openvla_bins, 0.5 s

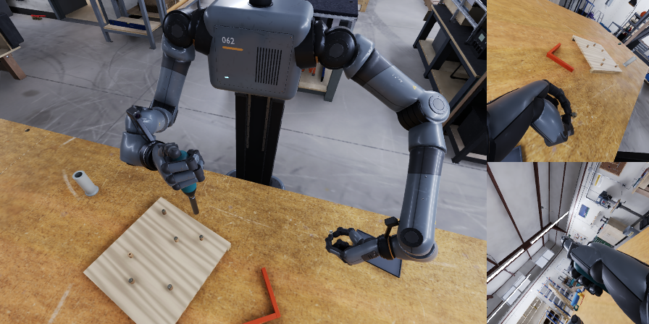R -59 -13 441, 97 -19 -14, 2 64 -76, 0, tips 69 94 79, 24 40 80, 6 36 75, -12 29 66. L 271 227 742, -45 -26 85, 67 -73 13, 0, tips 17 -39 107, 24 -53 109, 6 -44 70, -13 -41 62. Base. Camera 1542, 2 -65 -76

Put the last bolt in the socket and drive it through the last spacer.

128 128 128 128 128 128 0 128 128 128 128 128 128 128 128 128 128 128 128 55 120 119 173 75 118 0 128 128 128 128 128 128 128 128 128 128 128 128 128 128 128
